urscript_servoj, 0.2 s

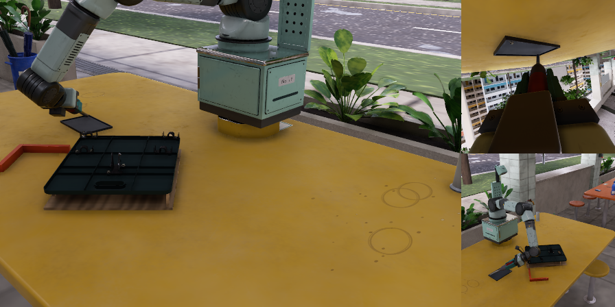R joints 9 76 -16 72 -35 73 -37, 398 -334 78, -65 -58 -49, 67 -75 -1, 35. Camera 1030 854 479, -69 -61 -39, -67 74 2
servoj([0.1527, 1.3322, -0.2764, 1.2531, -0.6109, 1.2818, -0.6442])
rq_move(159)

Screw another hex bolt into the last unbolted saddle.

servoj([0.1737, 1.3256, -0.2420, 1.2515, -0.6419, 1.2978, -0.7933])
rq_move(186)
